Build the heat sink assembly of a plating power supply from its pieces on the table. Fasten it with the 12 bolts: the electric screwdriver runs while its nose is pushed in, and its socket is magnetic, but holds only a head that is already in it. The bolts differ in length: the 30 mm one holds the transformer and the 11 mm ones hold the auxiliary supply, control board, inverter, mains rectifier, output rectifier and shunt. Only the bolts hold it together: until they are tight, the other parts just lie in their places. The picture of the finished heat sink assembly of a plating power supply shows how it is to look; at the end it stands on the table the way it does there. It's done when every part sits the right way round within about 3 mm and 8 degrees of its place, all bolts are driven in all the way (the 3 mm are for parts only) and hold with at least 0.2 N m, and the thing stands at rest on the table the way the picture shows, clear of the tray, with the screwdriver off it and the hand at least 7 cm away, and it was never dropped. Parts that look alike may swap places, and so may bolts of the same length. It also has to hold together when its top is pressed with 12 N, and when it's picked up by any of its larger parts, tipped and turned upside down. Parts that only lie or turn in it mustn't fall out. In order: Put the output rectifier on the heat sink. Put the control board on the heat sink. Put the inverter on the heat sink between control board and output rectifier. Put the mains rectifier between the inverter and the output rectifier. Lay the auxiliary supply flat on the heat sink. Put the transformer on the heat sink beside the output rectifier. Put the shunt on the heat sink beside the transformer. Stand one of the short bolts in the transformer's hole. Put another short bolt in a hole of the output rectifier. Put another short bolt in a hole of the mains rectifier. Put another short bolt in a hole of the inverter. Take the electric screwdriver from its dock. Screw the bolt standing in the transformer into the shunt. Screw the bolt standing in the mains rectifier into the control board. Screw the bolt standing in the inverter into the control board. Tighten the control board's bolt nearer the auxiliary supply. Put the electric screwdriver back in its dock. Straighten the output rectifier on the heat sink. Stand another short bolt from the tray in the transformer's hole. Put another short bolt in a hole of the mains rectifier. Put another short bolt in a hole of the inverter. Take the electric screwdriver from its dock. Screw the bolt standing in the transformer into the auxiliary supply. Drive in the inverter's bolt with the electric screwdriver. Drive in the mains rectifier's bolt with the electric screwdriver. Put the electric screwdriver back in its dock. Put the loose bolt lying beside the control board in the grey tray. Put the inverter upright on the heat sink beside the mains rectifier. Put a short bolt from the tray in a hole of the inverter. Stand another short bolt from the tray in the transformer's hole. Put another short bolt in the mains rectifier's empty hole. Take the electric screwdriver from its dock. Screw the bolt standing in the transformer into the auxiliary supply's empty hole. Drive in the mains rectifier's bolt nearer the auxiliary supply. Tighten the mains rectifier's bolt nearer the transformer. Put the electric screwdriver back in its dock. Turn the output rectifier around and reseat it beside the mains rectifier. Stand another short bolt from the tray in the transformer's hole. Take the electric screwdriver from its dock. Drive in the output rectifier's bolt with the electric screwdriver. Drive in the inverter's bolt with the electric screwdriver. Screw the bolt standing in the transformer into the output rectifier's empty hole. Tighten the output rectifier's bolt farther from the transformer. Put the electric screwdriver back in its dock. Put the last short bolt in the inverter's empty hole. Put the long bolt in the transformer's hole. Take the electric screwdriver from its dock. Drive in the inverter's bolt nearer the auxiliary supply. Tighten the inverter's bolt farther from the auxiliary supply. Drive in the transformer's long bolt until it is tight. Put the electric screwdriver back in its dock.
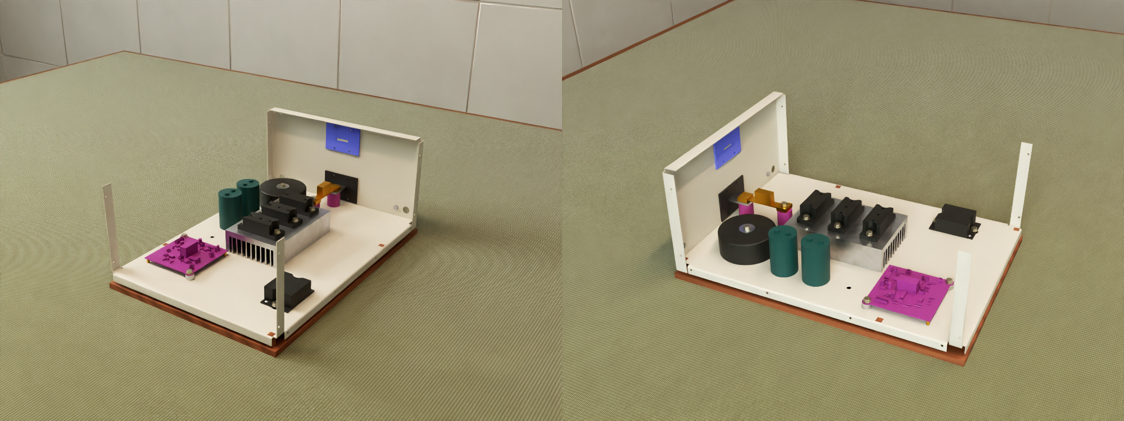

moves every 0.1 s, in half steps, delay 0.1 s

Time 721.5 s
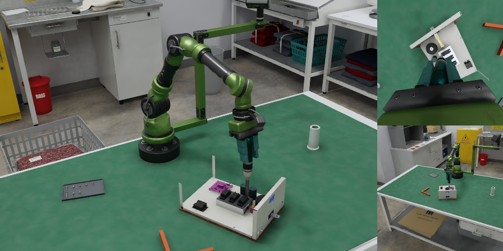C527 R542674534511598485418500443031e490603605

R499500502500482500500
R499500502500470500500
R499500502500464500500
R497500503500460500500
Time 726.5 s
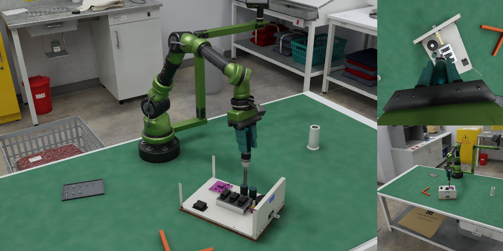C527 R540666536511598486420500440031e491602608

R498498501500506500500
hold
hold
hold
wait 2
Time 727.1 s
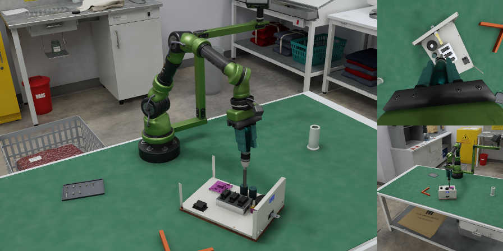C527 R540666536510598486418500443031e491602609

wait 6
R498500493
R494504484
R486512471
R477518458
R475522453
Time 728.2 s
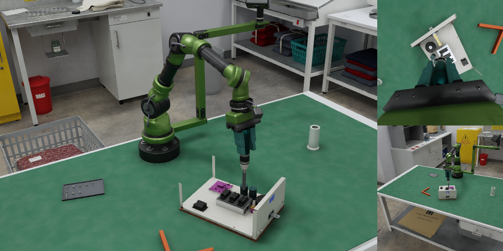C527 R539667532510598486418500443031e492603607

R477524458
R485524473
R492522485
R499518496
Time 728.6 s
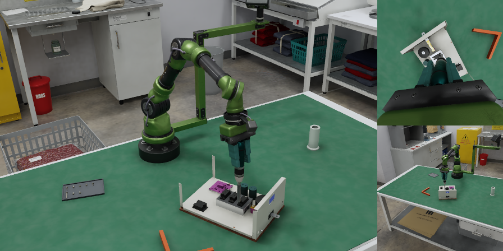C527 R534673524510598486418500443031e493606601

R500512500
R502506501
R503500503
hold
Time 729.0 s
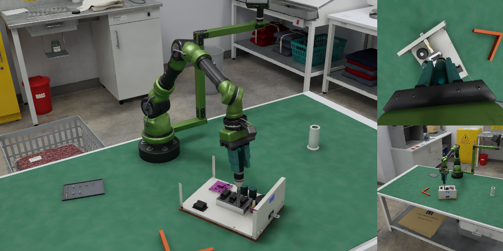C527 R534676523510598486418500443031e493606600

R503496503
R503498505
R503498505
hold
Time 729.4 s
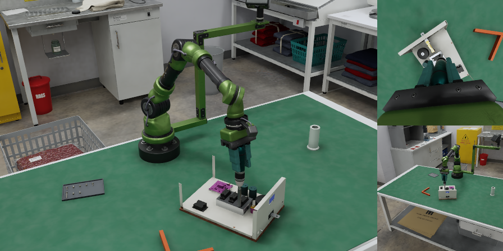C527 R535676524510598486418500443031e494606601

R501498502
hold
hold
R498500499
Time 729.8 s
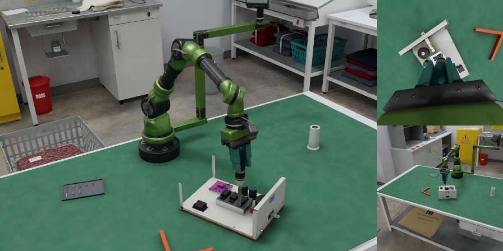C527 R535676524510598486418500443031e494606601

R497500497
R497498495
R498498493
R497498495
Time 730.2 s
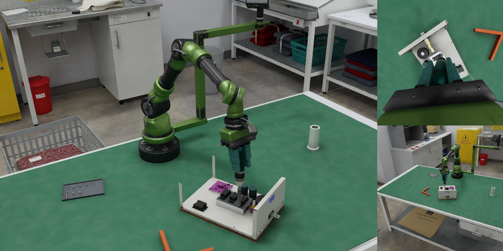C527 R535676524510598486418500443031e494606601

R497498495
hold
hold
hold
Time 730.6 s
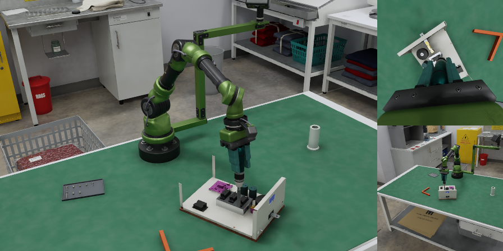C527 R534676523510598486418500443031e494607600

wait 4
R500494500
R500490500
R498482499
R498476499
R499472502
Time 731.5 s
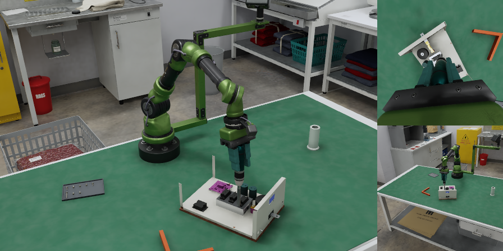C527 R534674523510598486418500443031e493606600

R502474507
R509480517
R516484530
R519486541501500498500
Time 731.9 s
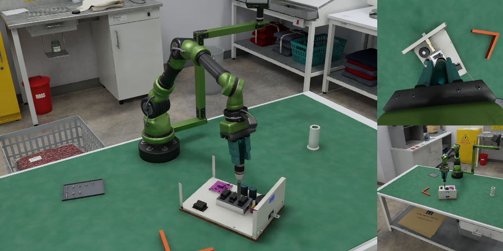C527 R535669525510598486418500443031e493605602

R522484546
R519488541
R514492529
R506494514
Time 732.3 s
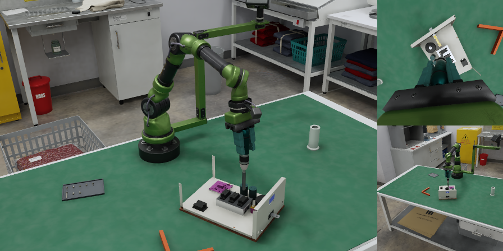C527 R539666534511598486418501443031e491602608

R502496507500500500500
hold
hold
hold
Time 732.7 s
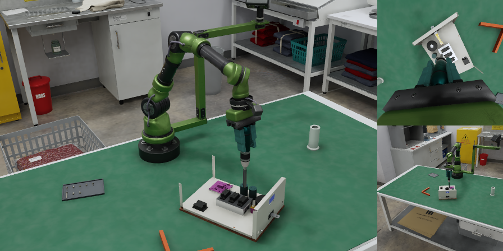C527 R540666536511598486418501443031e491602609

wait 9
R499500496
R495504488
R490510478
R482516463
R476522455
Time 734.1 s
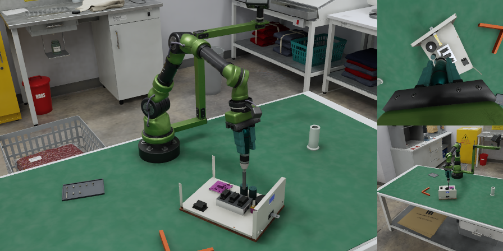C527 R539667533511598486418501443031e491602607

R478526456
R483526466
R489524480
R496518493
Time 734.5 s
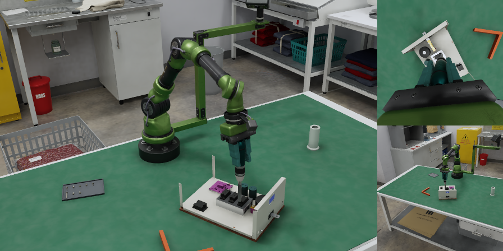C527 R534673524511598486418501443031e493606602

R501514498
hold
R501502502
R501500504
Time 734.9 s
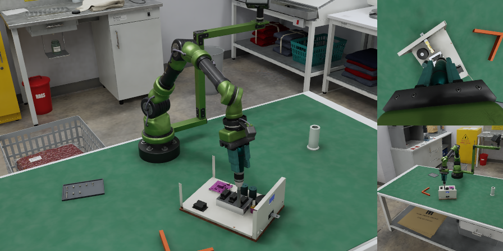C527 R534676523511598486418501443031e493606601

R503498505
hold
R503498505
R503500505
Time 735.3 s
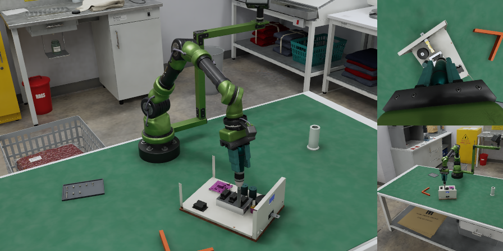C527 R534676524511598485418500443031e493606601

R505500506
hold
hold
R501498502
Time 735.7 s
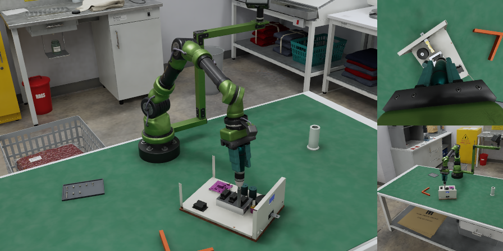C527 R535676524510598484418499443031e494606602

R500498500
R499498498
R497498495
R497498495
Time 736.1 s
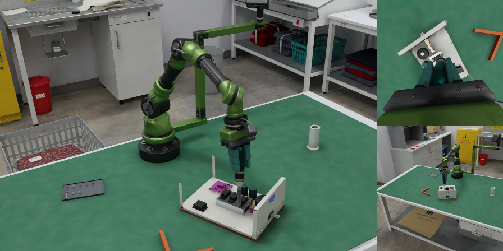C527 R534676524511598485418500443031e494606601

hold
R497498497
hold
hold
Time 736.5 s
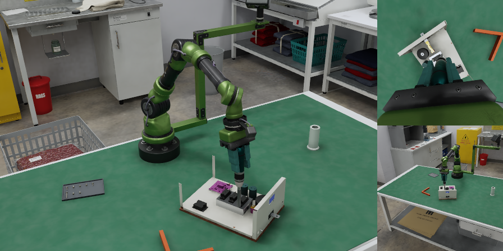C527 R534676523511598486418501443031e493606601

hold
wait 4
R500492500
R500486500
R501478498
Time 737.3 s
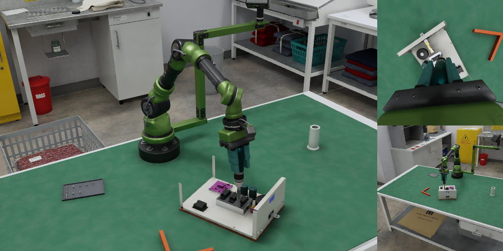C527 R534676523511598486418501443031e493606601

R502472501
R501472502
R505476510
R512482522
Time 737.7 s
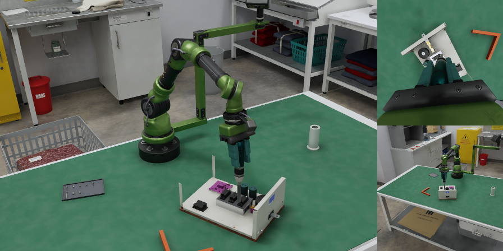C527 R534671523511598486418501443031e493606601

R519486535
R523486542
R525488543
R519490535
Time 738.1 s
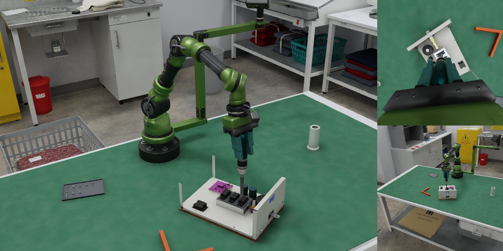C527 R538667530511598485418501443031e492604605

R510492522
R505494510
hold
R499500504498500499500
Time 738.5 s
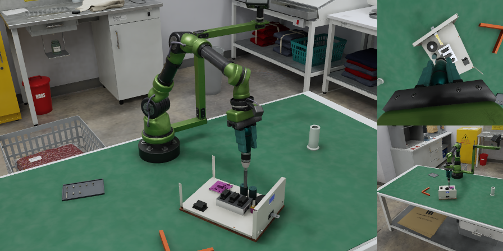C527 R540666535511598486418501443031e492602609

R499500504
hold
hold
hold
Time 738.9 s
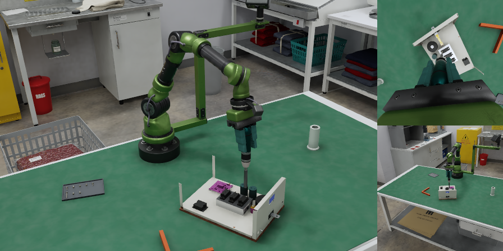C527 R540666535511598485418501443031e491602609

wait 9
R500500500
R501506498
R501516496
R501524496
R501524496
R501518496
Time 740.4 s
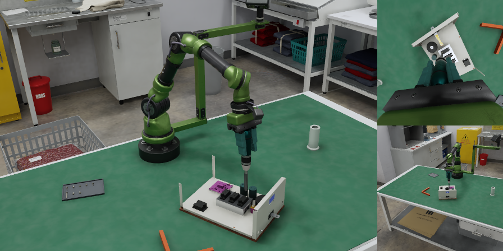C527 R541669535511598485418501443031e492602609

R501508498
R501502498
hold
hold
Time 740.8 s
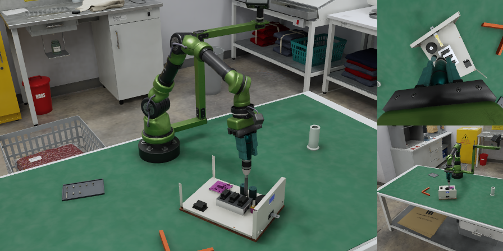C527 R541672534511598485418501443031e493603608

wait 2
R500502500
R500504500
R500506500
R500504500
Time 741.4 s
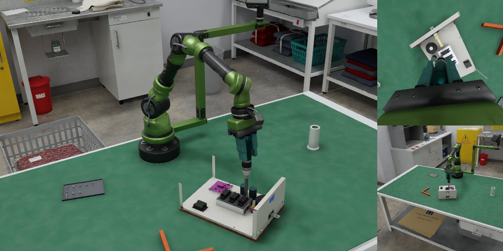C527 R541673534511598485418501443031e493603608

R500502500
R500502500
R500502500
hold
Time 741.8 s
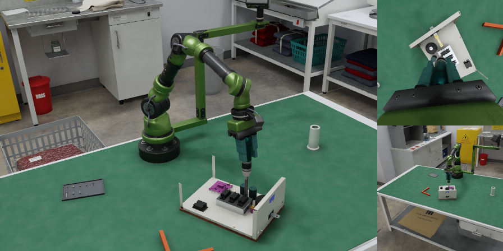C527 R541674534511598485418501443031e493603608

hold
hold
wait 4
R501500498
R501500496
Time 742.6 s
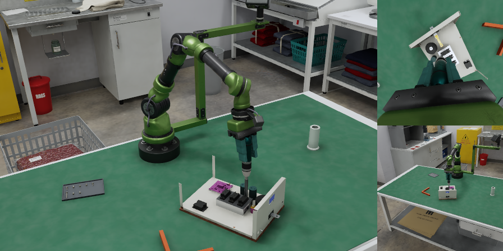C527 R541674534511598485418501443031e493603608

R502500499
hold
R501500502
R501500502500500500500
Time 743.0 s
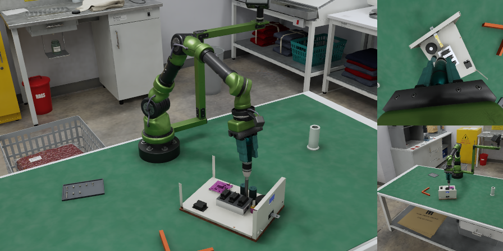C527 R541674534511598485418500443031e493603607

R499500502
R498500501
R496500499
R497500497
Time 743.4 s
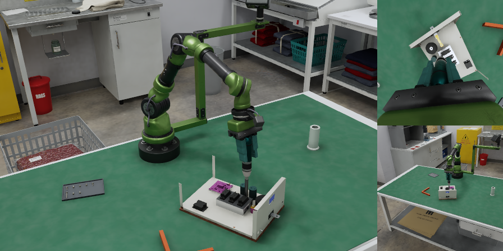C527 R541674534512598485418501443031e493603608

R497502495
hold
R501502498
R502502501
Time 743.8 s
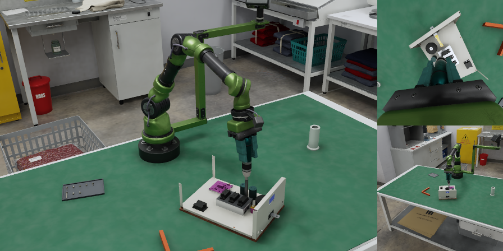C527 R541674534512598485418501443031e493603607

hold
hold
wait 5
R500502500499490502500
R500502500499474502500
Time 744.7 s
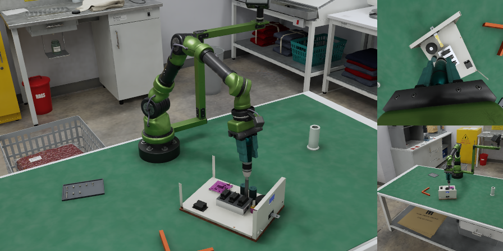C527 R541674534512598485418501443031e493603607

R500502500499464502500
R500502500499462502500
R498500499499462502500
R498500499499460502500
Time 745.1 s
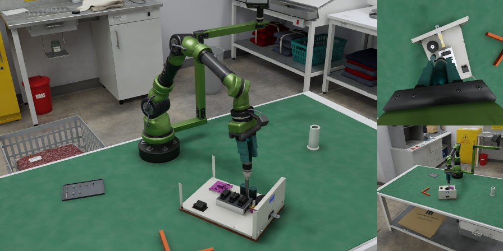C527 R542674534515598488433501426031e492603606

R498500499499460502500
R499502504498462501500
R499502504498462501500
R498500499499460502500
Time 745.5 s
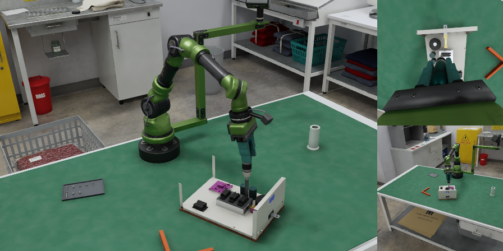C527 R542674535518598493457501410031e490603604

R500502500499460504500
R502502501499462504500
R498502501498462501500
R498500499499462502500
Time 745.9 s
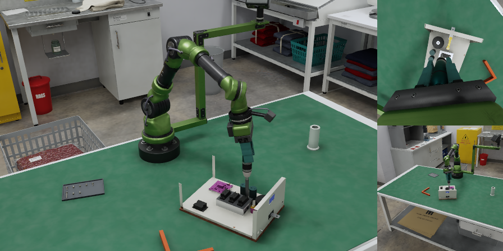C527 R542674535519598498485501401031e490604601

R498500499499472502500
R499500502497486503500
hold
hold
